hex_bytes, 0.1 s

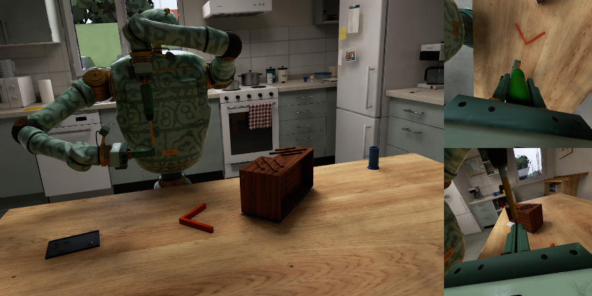R -244 296 1017, 98 7 20, 20 1 -98, 2. L -235 140 1018, -1 100 0, 20 0 -98, 35. Base. Camera 538, -2 28 96, 100 7 0

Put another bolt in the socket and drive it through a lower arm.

800800800800800800FFF8027FC828800800800C6C800800800
